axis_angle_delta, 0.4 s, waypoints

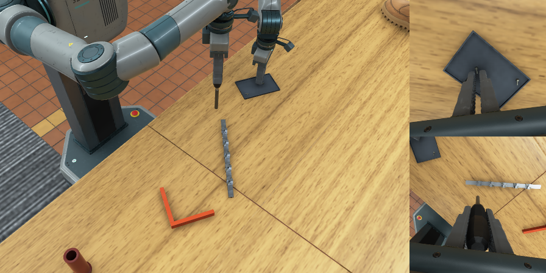R 566 73 268, 0 -1 -100, 62 -78 0, 28. L 543 370 21, -1 0 -100, 30 -95 0, 9. Base. Camera 1058 -569 1020, -39 47 -79, 76 65 0

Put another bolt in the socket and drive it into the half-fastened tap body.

right position: 0.0 0.0 0.1; gripper: 1.9
left position: 0.2 0.1 -0.7; rotation: -0.04 -0.08 -1.00 0.7; gripper: 0.9
base: 0.0 0.0 0.0
